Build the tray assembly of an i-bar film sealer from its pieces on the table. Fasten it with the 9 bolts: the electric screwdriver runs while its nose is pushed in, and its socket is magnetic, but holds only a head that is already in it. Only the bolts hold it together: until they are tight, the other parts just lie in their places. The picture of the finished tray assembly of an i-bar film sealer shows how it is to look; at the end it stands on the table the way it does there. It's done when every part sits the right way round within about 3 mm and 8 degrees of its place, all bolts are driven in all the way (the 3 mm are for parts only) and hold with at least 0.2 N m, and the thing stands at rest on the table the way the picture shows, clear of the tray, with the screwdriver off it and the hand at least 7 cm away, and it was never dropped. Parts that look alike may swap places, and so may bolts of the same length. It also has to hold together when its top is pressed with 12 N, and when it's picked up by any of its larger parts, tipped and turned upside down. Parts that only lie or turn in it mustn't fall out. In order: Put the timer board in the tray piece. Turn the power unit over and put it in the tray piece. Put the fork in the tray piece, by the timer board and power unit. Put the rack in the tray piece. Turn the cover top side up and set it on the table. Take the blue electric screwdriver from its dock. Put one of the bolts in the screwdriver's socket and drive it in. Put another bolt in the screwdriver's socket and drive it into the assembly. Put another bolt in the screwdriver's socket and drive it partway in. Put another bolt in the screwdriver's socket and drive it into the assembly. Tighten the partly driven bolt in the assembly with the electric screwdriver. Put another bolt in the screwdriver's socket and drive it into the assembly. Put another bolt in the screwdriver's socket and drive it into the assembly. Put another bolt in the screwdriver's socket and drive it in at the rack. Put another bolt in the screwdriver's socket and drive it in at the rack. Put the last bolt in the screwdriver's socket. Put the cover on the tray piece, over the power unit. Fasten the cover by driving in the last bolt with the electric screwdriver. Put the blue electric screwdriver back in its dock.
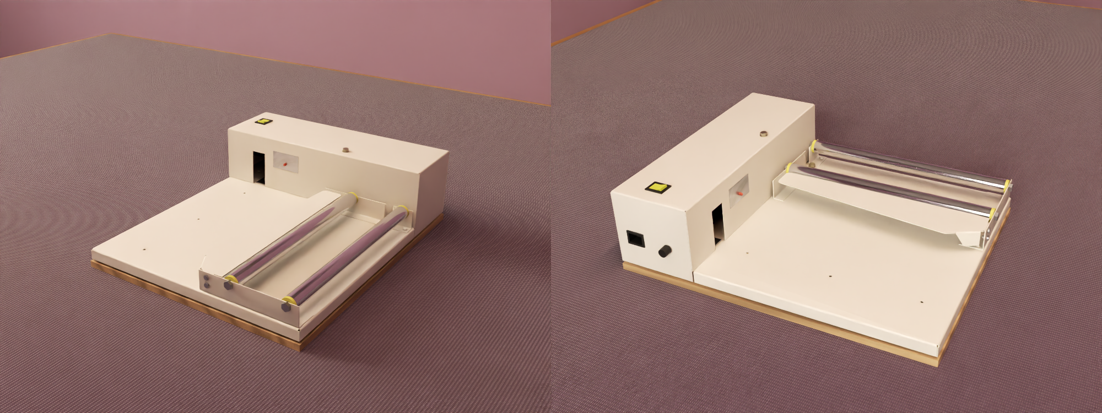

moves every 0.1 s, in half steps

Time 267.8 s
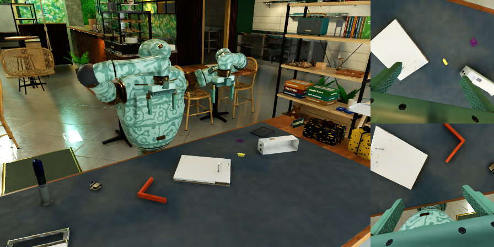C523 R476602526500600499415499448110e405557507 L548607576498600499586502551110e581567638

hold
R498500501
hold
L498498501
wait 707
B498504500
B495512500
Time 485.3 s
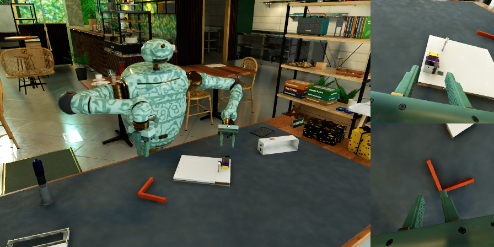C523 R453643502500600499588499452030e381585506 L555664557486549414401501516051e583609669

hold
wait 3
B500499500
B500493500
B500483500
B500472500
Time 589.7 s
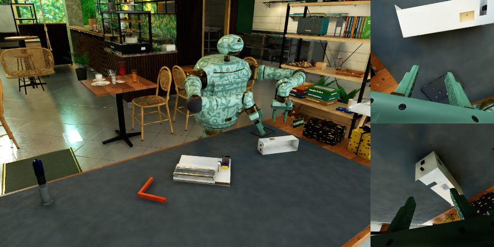C523 R607653583550586491518499598065e513607566 L644652615502600499402502517051e688596672

R509502505498494510512 L558430537
R519506507498488519500 L560424538
R531510509496480529504 L558424539
R541512511496474537500 L557430535
R547514511497468544500 L552438530
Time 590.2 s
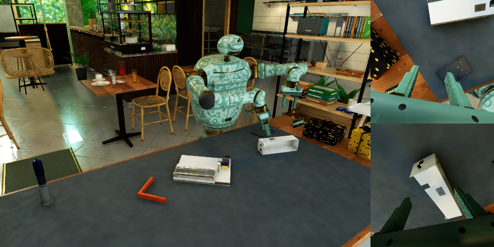C523 R614655584532594495504504600081e528602567 L658634623502600499402502517051e693586688

R545516512500468542500 L538452524
R538518511501472539500 L525468515
R529522506501478530500 L512484507
R520524504501486520500
R510524502500492509500
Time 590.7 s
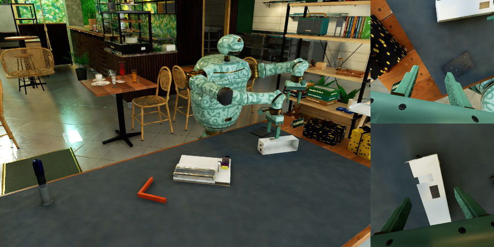C523 R624661586500600500479500598081e553600576 L664627627502600500402502517051e693583693

R503518501 L498498501
R500510500500500500500
hold
hold
hold
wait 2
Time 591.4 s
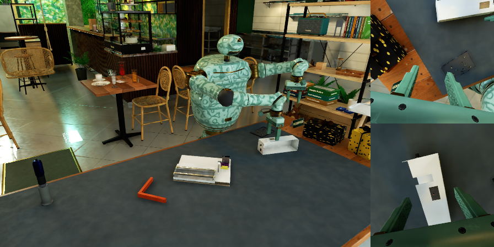C523 R624663586500600500479500598081e554602577 L664627627502600500402502517051e693583693

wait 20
R498498501500500500497
R498502501500500500507
R500508500500500500495
R500516500
R500522500500500500489
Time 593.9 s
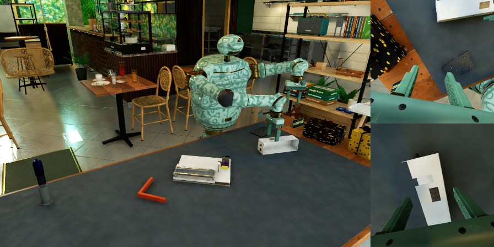C523 R624665586500600500479500598078e554603577 L664627627502600500402502517051e693583693

R500528500
R499530498
R497528499
R497520499
R498514501
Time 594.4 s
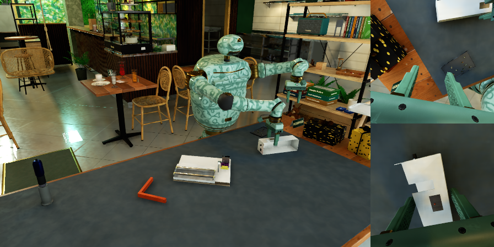C523 R624672585500600500479500598067e554608578 L664627627502600500402502517051e693583693

R500506500
R500502500
hold
R498498501500500500460
R498498501500500500460
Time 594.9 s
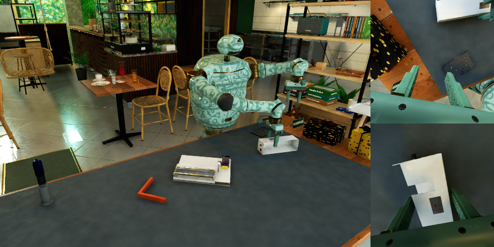C523 R624674585500600500479500598065e554609578 L664627627502600500402502517051e693583693

R500498500500500500460
R500500500500500500490
R500500500500500500490
R501498502500500500490
R501494502
R500486500
R498476501
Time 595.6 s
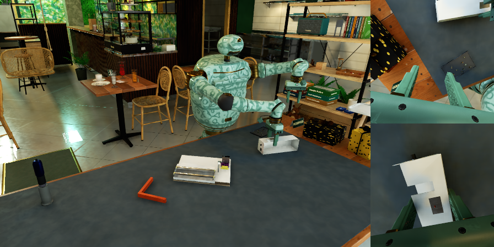C523 R624673585499600500478500598055e554608578 L664627627502600500402502517051e693583693

R497462504
R499452503
R501452502
R500456500
R498466501
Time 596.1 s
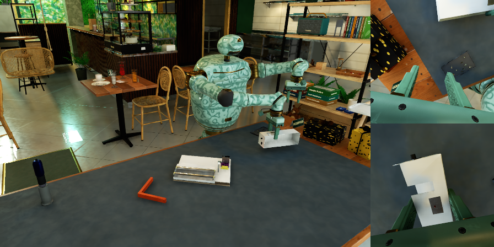C523 R624663586500600500478500598055e554602577 L664627627502600500402502517051e693583693

R499474503
R500484500
R500492500
hold
hold
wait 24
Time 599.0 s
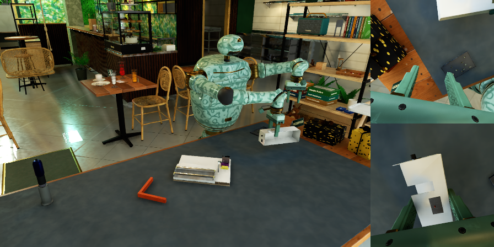C523 R624659585500600500479500598055e554600577 L664627627502600500402502517051e693583693

R499496503499502498500 L498500501500500500507
R494492505501506497500 L497500493496496502500
R485484510504514498500 L494502483492492506519
R471470518506530499500e475468485 L487508468485484511500
R461456530508544498500 L478512455477478517513
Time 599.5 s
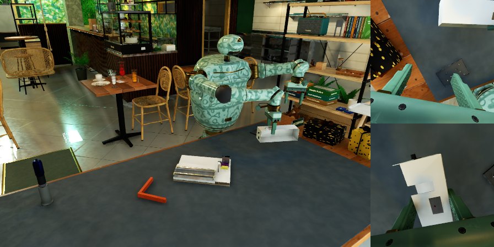C523 R620655589501600503495497600055e550596575 L662628621496600492400497509087e694585692

R450442539513558498500 L471514445472470525500
R444436545515566499500 L467516440468466531500
R445438542516564501500 L461516441466464536500
R454444538514556502500 L459514447466464541500
R468460526511540504500 L455512453467464542500
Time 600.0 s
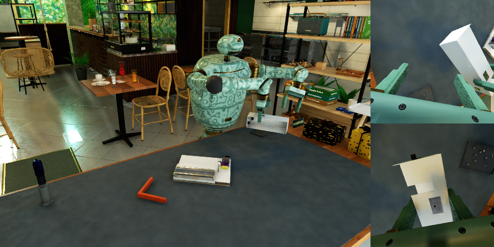C523 R606640600507599512547486587055e537583570 L653633606474588461408465483087e695596695

R480474518508526503500 L454512460471466545500e501542530
L450510471471468547500
R496494502500504500500 L448506480473470551500
L445502491474474552500
L441502497475474554500
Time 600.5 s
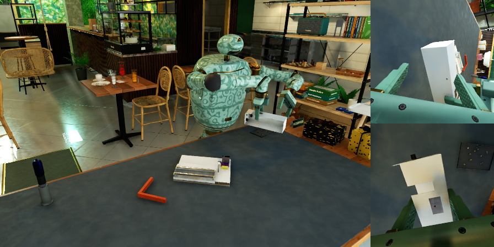C523 R605638601506599514554485583055e535580570 L641635600456563436435429474087e694607703

L438506505478478555500
R499496503 L436510511478482555500
L436516511482486551500
L437518508485492543500
L447516501489494532500
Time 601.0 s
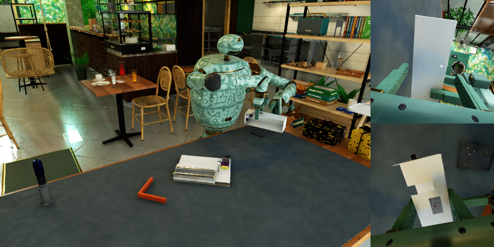C523 R605638601506599514554485583055e535579570 L624639602446526420481403482087e690623710

L462512494492496521500
L475508490496498511500
L486506489
L493502495
L497500499
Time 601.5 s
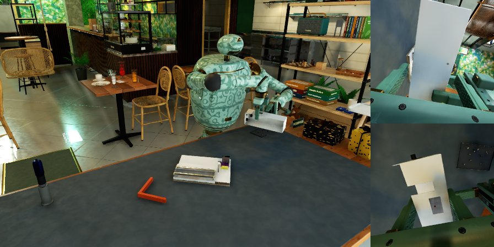C523 R605638601506599514554485583055e535579570 L619641599445520419488402484087e685633708

hold
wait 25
L497500499
L496500495499500503497
L492502488499498503507
L488504484501498502506
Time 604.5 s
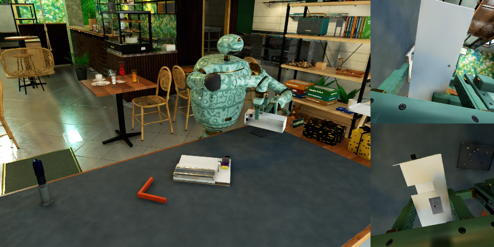C523 R605638601506599514554485583055e535579570 L618641598446519418490402484084e684635707

L483506479501498502500
L483506477499498503500
L485504478
L488502484
L490500489
